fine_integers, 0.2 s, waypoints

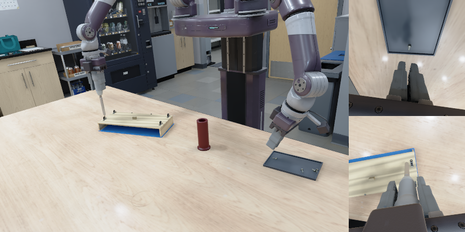R 562 -230 200, 1 0 -100, 43 -90 0, 35. L 344 450 60, 0 -41 -91, 100 0 0, 8. Base. Camera 1031 804 487, -59 -70 -39, -73 67 -10
56238,-23000,20031,-30625,-6954,-174,3548,34359,45034,5953,19834,19926,-4267,809,0,0,0

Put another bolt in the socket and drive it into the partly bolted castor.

56231,-22989,20119,-30618,-6954,-177,0,34351,45023,5948,19824,19943,-4261,904,-1,13,1
